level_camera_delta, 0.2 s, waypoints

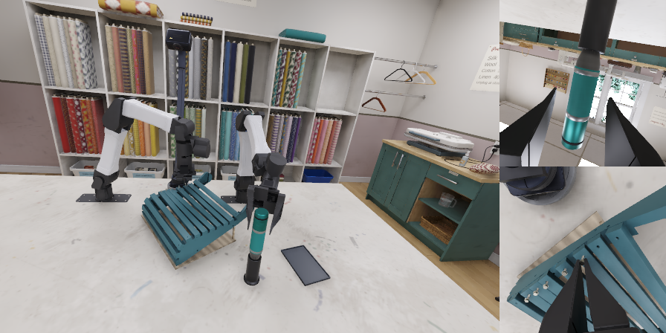R -225 442 851, 1 100 3, 97 -2 23, 6. L 73 410 543, -20 28 -94, 98 1 -21, 62. Camera 556, 4 37 93, 99 -11 0

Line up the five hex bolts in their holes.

R500500501500501500494 L500500501500499500500
